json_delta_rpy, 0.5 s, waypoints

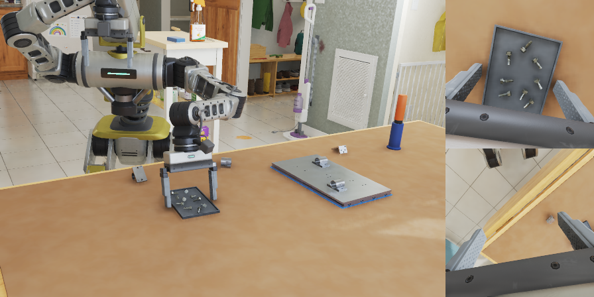R 340 18 1054, 0 0 -100, -1 100 0, 110. L 620 273 776, 24 11 -96, 42 -91 0, 110. Base. Camera 1668 319 1285, -94 2 -34, 1 100 4

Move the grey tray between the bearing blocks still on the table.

{"left": {"position": {"x": 0.3, "y": 0.0, "z": 3.2}, "rotation": {"roll": 0.1, "pitch": 0.1, "yaw": 0.0}, "grip": 0.78}, "base": {"forward": -0.3, "left": 0.0, "turn_left": 0.0}}
